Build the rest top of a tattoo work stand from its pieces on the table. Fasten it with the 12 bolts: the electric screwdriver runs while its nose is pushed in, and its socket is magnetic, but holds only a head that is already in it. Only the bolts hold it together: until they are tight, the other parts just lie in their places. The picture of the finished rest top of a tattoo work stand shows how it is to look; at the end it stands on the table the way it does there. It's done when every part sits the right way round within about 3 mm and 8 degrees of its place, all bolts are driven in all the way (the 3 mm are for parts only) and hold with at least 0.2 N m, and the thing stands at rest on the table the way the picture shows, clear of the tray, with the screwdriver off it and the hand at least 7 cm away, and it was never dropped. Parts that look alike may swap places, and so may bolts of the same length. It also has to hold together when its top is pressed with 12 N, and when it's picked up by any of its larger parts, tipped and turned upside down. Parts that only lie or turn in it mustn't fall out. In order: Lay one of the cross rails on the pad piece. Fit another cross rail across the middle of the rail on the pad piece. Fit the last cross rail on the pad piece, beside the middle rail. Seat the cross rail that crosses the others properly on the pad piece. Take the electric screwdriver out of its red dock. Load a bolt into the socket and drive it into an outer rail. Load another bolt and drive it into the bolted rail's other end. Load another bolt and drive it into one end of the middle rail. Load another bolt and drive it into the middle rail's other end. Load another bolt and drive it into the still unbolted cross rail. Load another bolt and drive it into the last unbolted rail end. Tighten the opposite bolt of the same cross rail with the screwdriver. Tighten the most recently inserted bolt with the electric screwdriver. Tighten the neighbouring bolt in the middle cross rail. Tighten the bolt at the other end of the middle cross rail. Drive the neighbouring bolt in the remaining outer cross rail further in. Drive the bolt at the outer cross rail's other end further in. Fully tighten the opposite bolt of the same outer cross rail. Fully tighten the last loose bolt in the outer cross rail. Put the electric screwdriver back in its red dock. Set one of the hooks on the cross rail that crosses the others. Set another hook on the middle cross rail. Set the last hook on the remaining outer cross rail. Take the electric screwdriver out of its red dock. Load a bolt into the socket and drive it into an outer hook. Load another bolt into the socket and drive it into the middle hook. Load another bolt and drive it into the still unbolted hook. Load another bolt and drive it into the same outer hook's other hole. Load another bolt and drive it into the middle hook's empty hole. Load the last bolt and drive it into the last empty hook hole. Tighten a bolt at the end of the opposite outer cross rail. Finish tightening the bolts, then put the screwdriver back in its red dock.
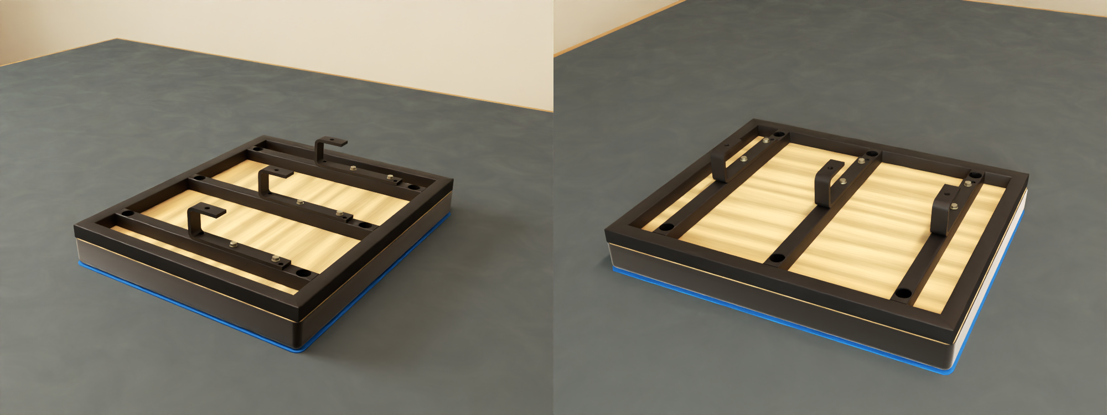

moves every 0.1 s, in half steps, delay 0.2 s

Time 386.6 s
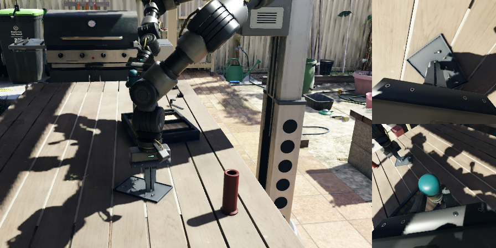C520 R449584591474564427406500533036e461510698 L477633480500600500405500470002e518517477

R500496500
R498496500
hold
R500498500
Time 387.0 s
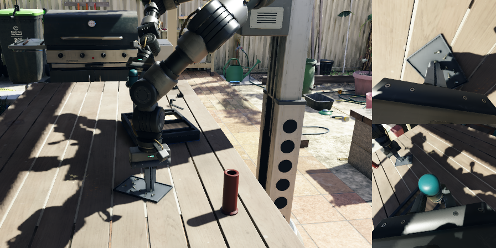C520 R449584591474564428406500533036e461510698 L477633480500600500405500470002e518517477

R500502500
R500504500
R500506500
hold
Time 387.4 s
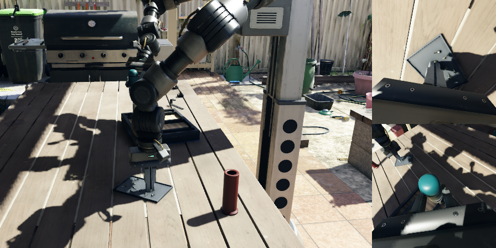C520 R449584591474564428406500533036e461509698 L477633480500600500405500470002e518517477

hold
hold
hold
hold
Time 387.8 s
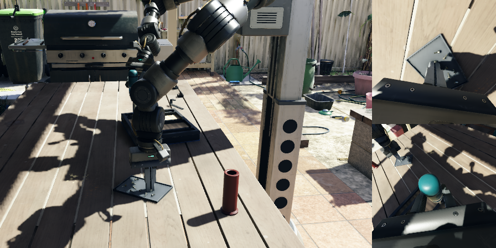C520 R449584591474564428406500533036e461510698 L477633480500600500405500470002e518517477

hold
hold
hold
R500502500
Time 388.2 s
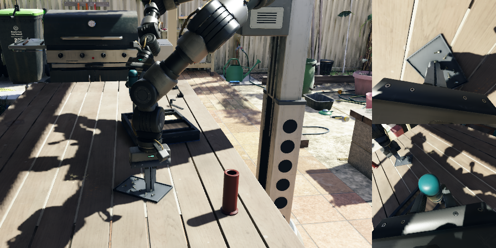C520 R449584591474564428406500533036e461510697 L477633480500600500405500470002e518517477

R500498500
R500494500
R498494498
hold
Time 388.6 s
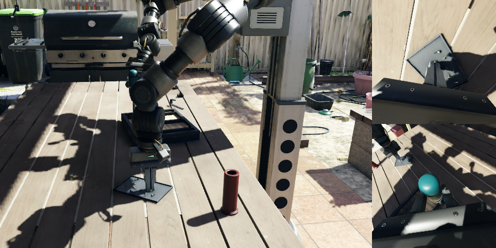C520 R449584591474564428406500533036e461510698 L477633480500600500405500470002e518517477

R500498498
R502502500
R502506500
R500506500
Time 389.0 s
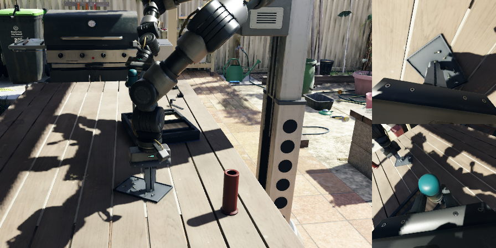C520 R448584591474564428406500533036e461509697 L477633480500600500405500470002e518517477

hold
hold
hold
hold
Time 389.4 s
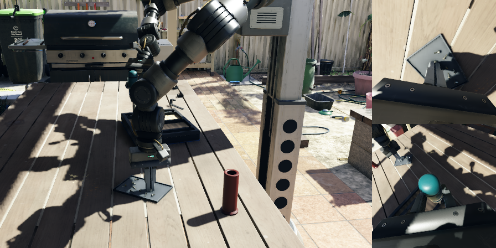C520 R448585591474564428406500533036e462510697 L477633480500600500405500470002e518517477

hold
hold
R500502502
R500504502
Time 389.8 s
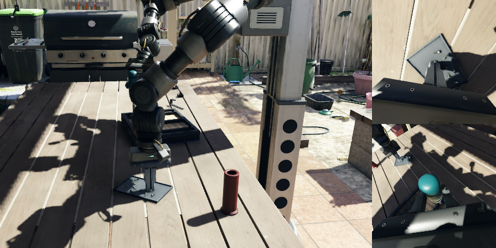C520 R448585591474564428406500533036e462510697 L477633480500600500405500470002e518517477

hold
hold
R500500500
hold
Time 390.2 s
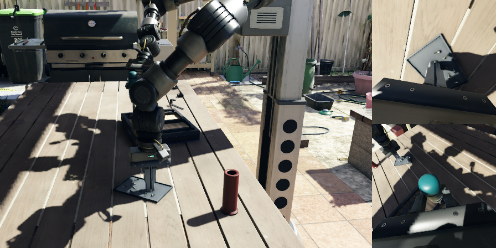C520 R448586591474564427406500533036e462511697 L477633480500600500405500470002e518517477

hold
hold
hold
hold
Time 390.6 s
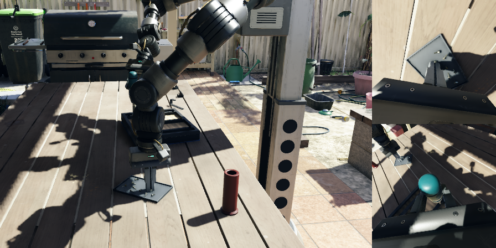C520 R448586591474564427406500533036e462511697 L477633480500600500405500470002e518517477

hold
L500498500
R500500502 L500490500
R502504502 L498474502500502500500
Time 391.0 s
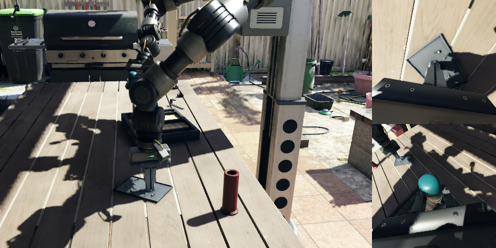C520 R448586591474564427406500533036e462511697 L477633480500600500405500470002e518517477

R502508502 L498460506502506502500
R502512502 L493456519505516508500
R500514502 L488458535505530516500
R500514500 L482468557508548528500
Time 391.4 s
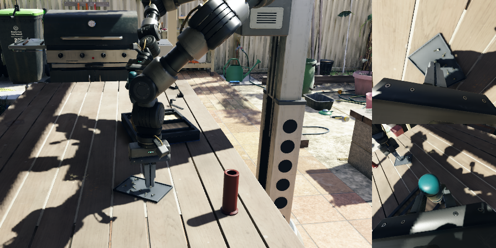C520 R449586591474564427406500533036e462512697 L476628480499600500404499473002e520512474

L477476576509564538500
L476482586507574544500
R500510502 L474482592503578550500e537498483
L474482592498576554500
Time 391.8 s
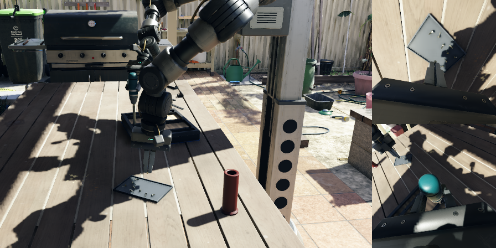C520 R448587591474564427406500533036e462512697 L473621492481598508402480507002e527509469

R502512502502500500500 L472482594494574557500
L472482594488570559500
R500510504 L474480594484568563500
R500510504 L476480592478562566500
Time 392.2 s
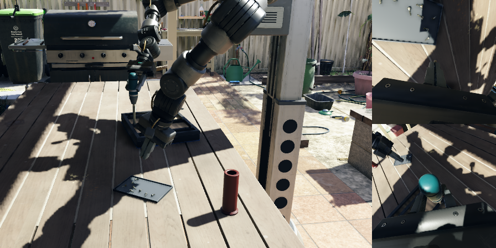C520 R449587591474564427406500533036e462512697 L468618510456587523431451553002e532512468

L476480592475560568500e493550520
R500510504502500500500 L474480594469556570500
R500510504 L474478594465550573500
L476478594463544575500
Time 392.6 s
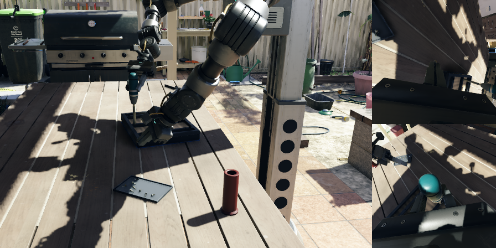C520 R449587591474563427406499533036e462513698 L463614529434567535484442580002e531521471

L476476592461540575500
L480478584461532573500
R500512504 L483480575464524565500e478570560
L488486559471516550500
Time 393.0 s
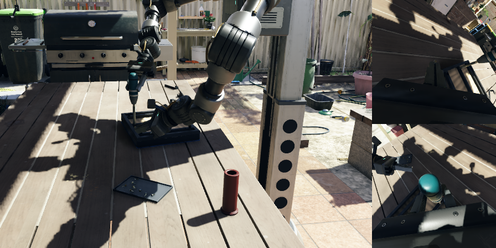C520 R449587591474563427406500533036e462513698 L459610544420543542528465589002e529532478

L491490543480510535500
L496496522489506519500
hold
hold
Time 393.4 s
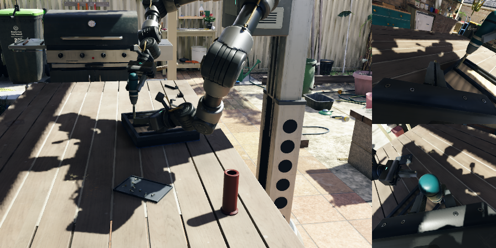C520 R449588591474563427406500533036e462513698 L456606557414522546547498588002e526544489

hold
R500510502
hold
R500506500
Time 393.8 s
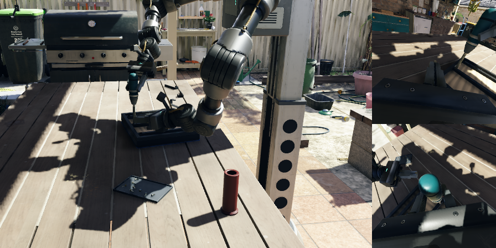C520 R449588591474563427406500533036e462513698 L456606557414521547548500588002e526544489

R500500500
R500498500
hold
hold
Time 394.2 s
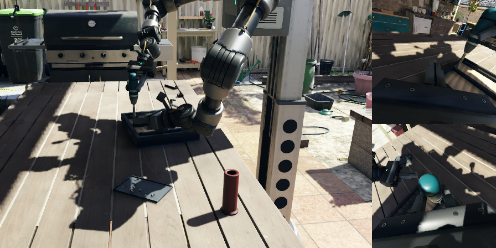C520 R449587591474564427406500533036e462512697 L456606557414521547548500588002e526544489

hold
hold
hold
hold
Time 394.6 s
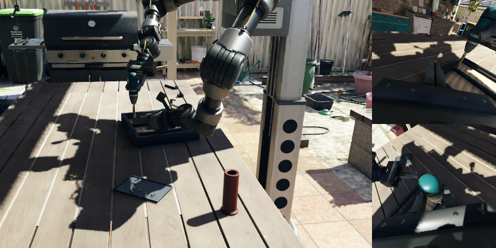C520 R449587591474564427406500533036e462512698 L456606557414521547548500588002e526544489

hold
hold
hold
R500500502
